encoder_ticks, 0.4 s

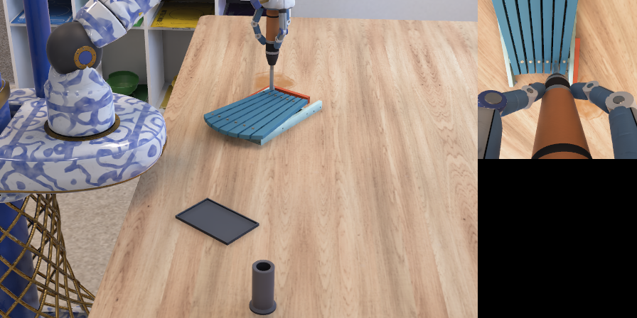R joints -38 57 26 51 -20 79 -57, 451 457 182, -5 -3 -100, -43 90 -1, 29, tips 0 -24 146, 20 13 146, -17 10 145. Torso joints 521. Base. Camera 501 -1493 903, -6 87 -48, 100 7 0
1615,2693,2344,2631,1815,2949,1398,29,0,-24,146,20,13,146,-17,10,145,521,0,0,2048

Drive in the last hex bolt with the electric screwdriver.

1623,2676,2346,2671,1817,2927,1404,14,0,-1,135,-6,-6,129,7,-2,129,521,0,0,2048
